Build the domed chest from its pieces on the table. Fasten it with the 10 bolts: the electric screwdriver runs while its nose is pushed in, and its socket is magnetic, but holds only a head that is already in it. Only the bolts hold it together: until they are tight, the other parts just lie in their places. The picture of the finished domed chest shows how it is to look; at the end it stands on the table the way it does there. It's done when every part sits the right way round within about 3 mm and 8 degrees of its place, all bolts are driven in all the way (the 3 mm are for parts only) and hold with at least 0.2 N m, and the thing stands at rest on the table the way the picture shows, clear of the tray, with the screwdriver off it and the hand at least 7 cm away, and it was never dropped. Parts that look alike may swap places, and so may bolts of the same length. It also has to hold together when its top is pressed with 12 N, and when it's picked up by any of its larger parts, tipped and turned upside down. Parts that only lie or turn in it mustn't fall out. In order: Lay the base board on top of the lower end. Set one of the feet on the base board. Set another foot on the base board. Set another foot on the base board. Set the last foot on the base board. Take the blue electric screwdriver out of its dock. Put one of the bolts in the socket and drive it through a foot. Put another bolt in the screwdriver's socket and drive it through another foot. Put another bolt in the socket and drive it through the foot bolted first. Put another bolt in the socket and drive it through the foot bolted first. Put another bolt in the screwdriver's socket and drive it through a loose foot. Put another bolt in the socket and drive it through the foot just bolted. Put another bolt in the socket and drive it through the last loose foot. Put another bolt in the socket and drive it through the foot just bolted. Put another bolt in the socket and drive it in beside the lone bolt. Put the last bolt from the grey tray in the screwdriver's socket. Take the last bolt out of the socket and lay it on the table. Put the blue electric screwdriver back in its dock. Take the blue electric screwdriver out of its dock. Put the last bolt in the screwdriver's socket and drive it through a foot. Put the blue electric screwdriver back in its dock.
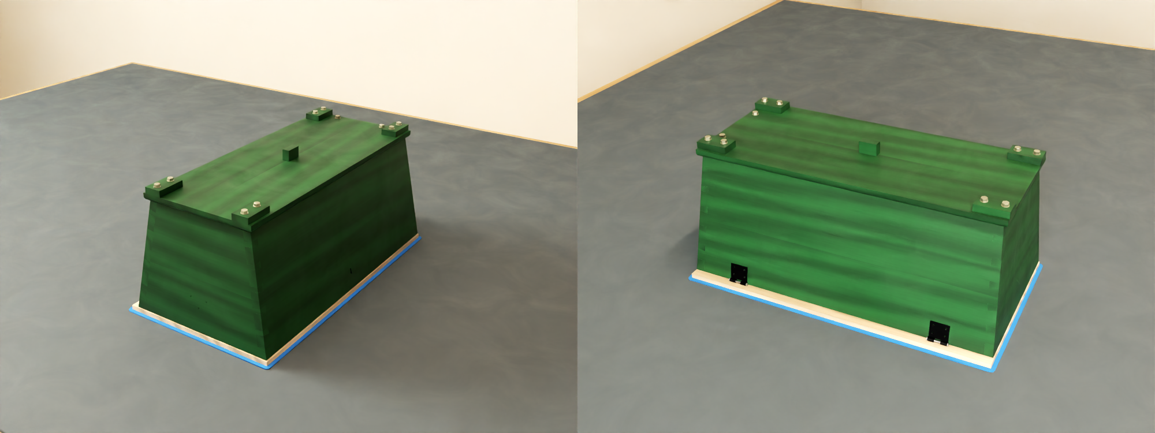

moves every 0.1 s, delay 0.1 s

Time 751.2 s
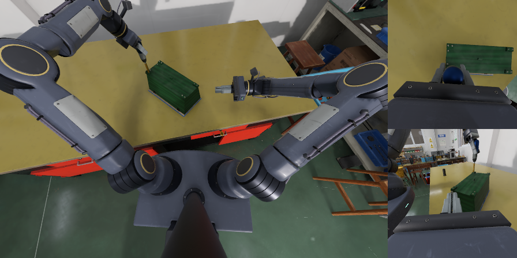C567 R527626353401515505505500600002e603560299 L439611401528590533575501434036e412551305

hold
hold
hold
hold
hold
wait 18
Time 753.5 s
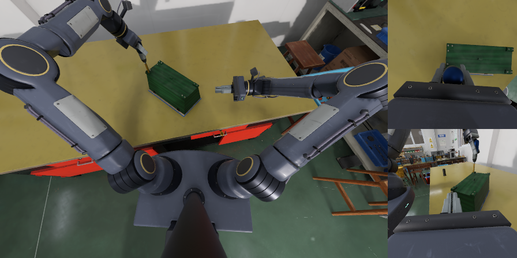C567 R527626353401515505505500600002e603560299 L439611401528590533575501434036e412551305

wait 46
L500500499500499500500
L500500500500496500500
L500500500501494500500
L499500499501494500500
L499500500501493500500
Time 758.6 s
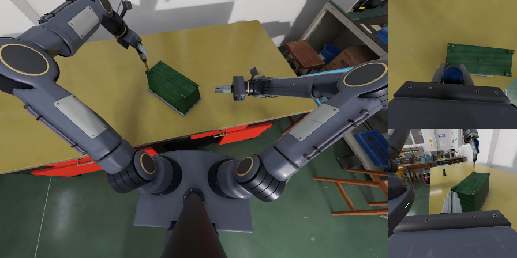C567 R527626353401515505505500600002e603560299 L439611401526590535579501438036e412551304

L499500500500493500500
L500500500500493500500
L500500500501493500500
L500500499501493500500
L499499500500493500500
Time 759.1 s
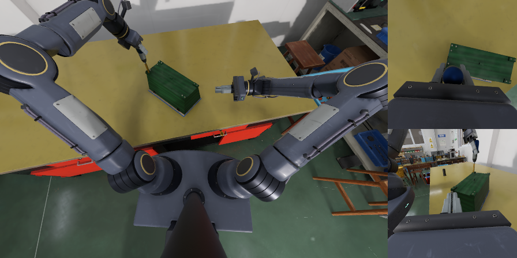C567 R527626353401515505505500600002e603560299 L439611401522590538586501449036e414548303

L499499500500493500500
L499499499500493500500
L499499499501493500500
L499499500501494500500
L499499500500494500500
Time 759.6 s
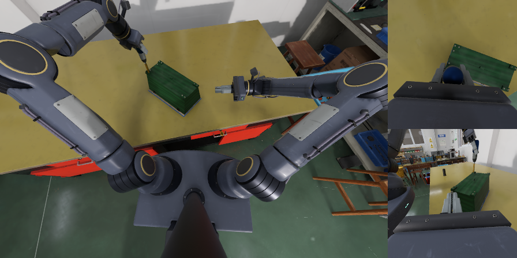C567 R528629351401515505505500600002e604563297 L439615399516590541592501461036e417550299

hold
hold
L500499499
hold
hold
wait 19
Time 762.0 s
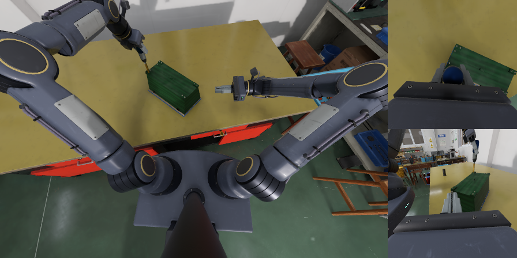C567 R528629351401515505505500600002e604563297 L439615399514590541594501466036e418550299

hold
hold
hold
hold
hold
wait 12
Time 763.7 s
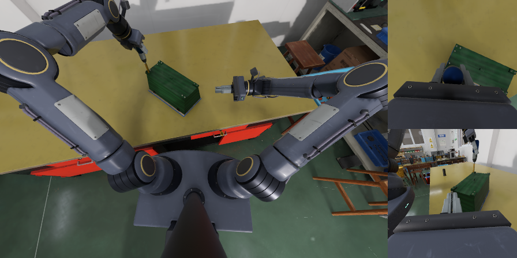C567 R528629351401515505505500600002e604563297 L439615399514590541594501466036e418550299

hold
hold
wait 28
L499500500501489500500
L498500500501475500500
L497500499501468500500
